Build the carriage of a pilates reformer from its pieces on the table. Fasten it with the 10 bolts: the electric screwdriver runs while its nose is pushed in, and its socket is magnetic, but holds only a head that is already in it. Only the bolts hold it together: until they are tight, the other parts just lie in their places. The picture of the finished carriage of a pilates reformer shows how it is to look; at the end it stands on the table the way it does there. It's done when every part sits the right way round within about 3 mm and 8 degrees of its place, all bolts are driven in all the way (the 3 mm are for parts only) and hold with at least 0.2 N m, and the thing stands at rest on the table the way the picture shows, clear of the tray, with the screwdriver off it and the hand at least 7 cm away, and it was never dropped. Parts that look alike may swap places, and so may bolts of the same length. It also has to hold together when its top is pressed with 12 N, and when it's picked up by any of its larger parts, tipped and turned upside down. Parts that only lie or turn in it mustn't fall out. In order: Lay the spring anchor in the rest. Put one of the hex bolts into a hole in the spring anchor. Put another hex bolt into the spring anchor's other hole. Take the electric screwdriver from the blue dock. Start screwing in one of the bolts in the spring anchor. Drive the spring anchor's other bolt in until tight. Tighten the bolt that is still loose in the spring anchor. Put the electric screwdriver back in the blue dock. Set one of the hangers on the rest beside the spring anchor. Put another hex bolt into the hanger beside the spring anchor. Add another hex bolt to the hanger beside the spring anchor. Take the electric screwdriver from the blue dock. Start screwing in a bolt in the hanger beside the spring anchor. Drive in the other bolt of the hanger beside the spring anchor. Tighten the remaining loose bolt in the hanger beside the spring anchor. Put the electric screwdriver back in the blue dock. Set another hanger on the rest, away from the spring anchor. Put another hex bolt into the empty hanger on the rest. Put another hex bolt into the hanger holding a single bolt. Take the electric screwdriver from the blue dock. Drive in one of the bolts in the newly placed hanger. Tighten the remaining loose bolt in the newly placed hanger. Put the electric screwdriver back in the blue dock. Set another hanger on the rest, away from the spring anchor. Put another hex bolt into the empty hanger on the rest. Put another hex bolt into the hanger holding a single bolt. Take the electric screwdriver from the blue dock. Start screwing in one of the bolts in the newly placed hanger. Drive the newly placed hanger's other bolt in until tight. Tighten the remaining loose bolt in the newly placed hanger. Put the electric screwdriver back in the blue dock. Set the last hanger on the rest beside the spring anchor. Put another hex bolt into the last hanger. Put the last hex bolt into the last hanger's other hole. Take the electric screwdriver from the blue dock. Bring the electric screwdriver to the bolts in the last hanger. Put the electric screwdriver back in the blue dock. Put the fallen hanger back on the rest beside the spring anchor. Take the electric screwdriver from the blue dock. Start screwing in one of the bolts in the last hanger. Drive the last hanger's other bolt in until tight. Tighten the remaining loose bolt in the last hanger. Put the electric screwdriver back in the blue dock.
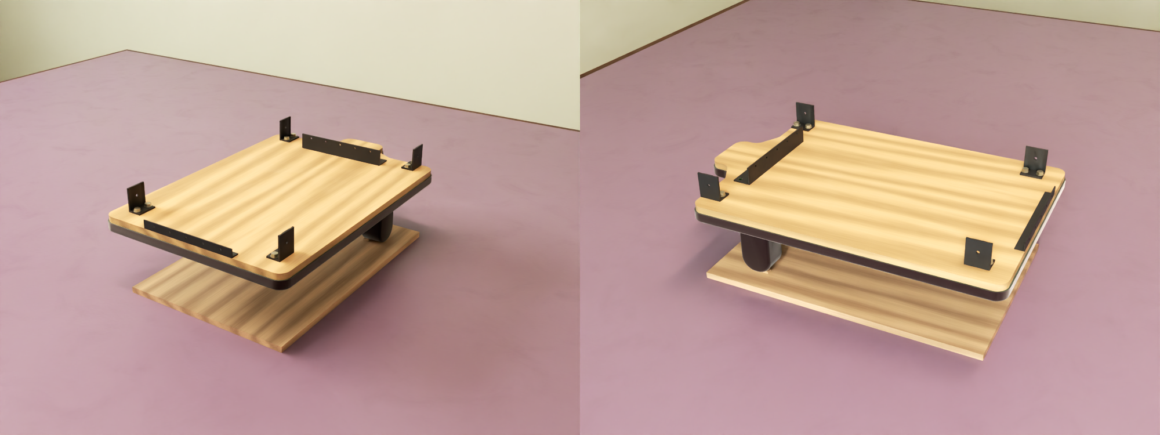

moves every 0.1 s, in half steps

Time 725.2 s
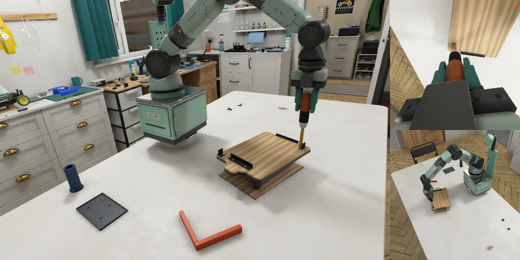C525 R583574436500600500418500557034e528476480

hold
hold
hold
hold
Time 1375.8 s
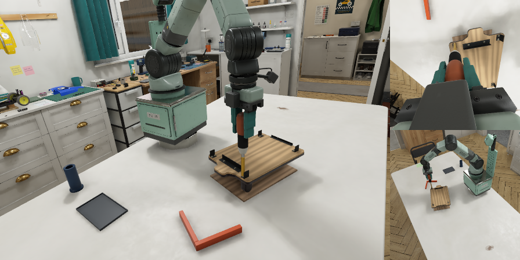C525 R526574399500600500446500584034e509468464

R500504500
R500508502
R500512502
hold
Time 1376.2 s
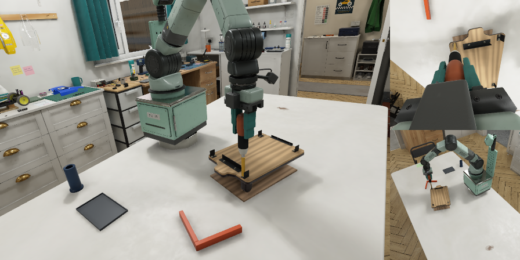C525 R526574400501600500446500584034e509468464

hold
R498504502
R500498500
R500494500
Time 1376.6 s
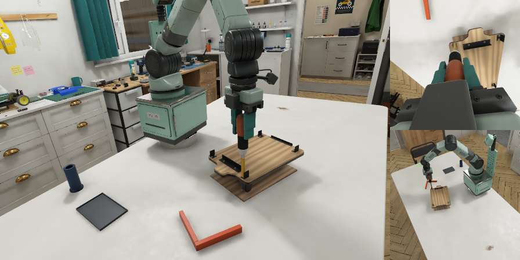C525 R526574400500600500446500584034e509468464

hold
R500496500
hold
hold
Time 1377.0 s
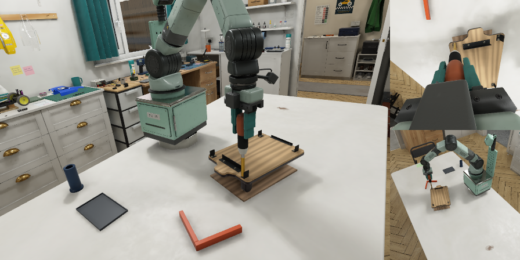C525 R526574400500600500446500584034e509468464

hold
hold
hold
hold
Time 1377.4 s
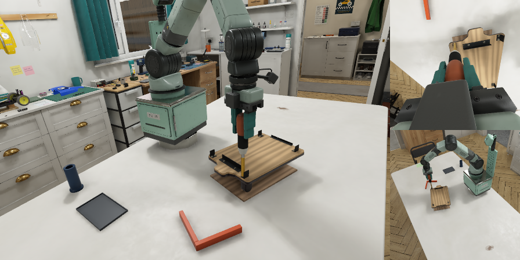C525 R526574400500600500446500584034e509468464

hold
hold
hold
hold
R500500500
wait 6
